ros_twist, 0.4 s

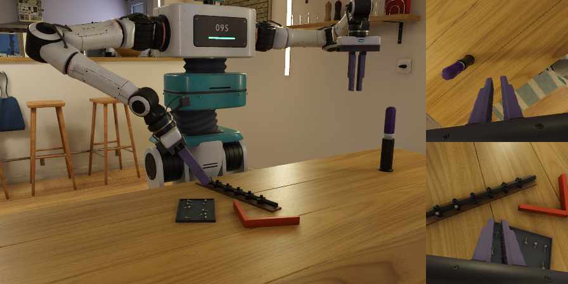R 377 -199 67, 22 55 -81, 93 -37 0, 13. L 359 400 286, 0 0 -100, -50 -87 0, 15. Base. Camera 1261 -707 379, -84 51 -20, 52 86 0

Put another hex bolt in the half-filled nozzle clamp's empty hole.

right_twist: {linear: {x: 0.053, y: -0.035, z: -0.073}, angular: {x: 0.00, y: 0.01, z: -0.16}}
right_gripper: {position: 0.013}
left_twist: {linear: {x: 0.000, y: 0.000, z: 0.000}, angular: {x: 0.00, y: 0.00, z: 0.00}}
left_gripper: {position: 0.015}
cmd_vel: {linear: {x: 0.000, y: 0.000}, angular: {z: 0.000}}
